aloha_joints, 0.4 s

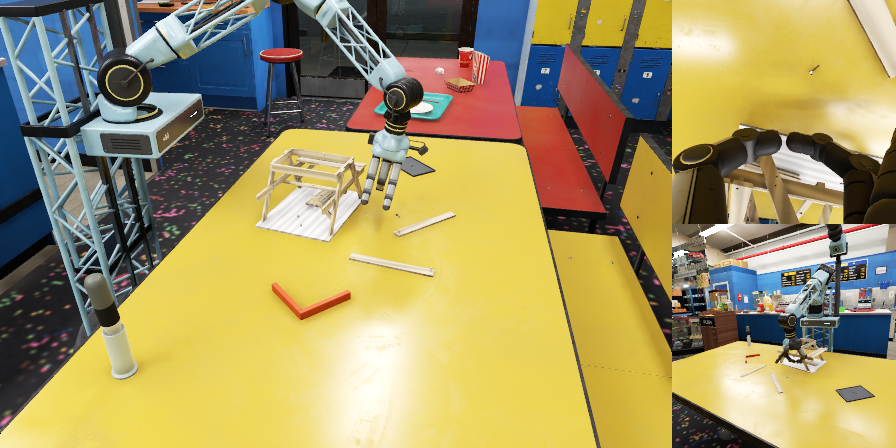R joints -26 58 -38 88 42 61 67, 760 50 83, -19 9 -98, -7 -99 -8, 4, tips 0 -15 157, 30 125 157, 0 12 160, -30 125 157. Torso joints 509. Base. Camera 826 -1326 729, -12 86 -49, 99 14 -1
[-0.457, 1.006, -0.660, 1.531, 0.738, 1.072, 1.166, 0.02, 0.000, -0.015, 0.157, 0.030, 0.125, 0.157, 0.000, 0.012, 0.160, -0.030, 0.125, 0.157, 0.509, 0.000, 0.000, 0.000]

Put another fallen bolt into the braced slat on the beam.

[-0.450, 1.097, -0.729, 1.451, 0.831, 1.109, 1.595, 0.03, 0.000, -0.015, 0.157, 0.030, 0.125, 0.157, 0.000, 0.013, 0.160, -0.030, 0.124, 0.157, 0.509, 0.000, 0.000, 0.000]
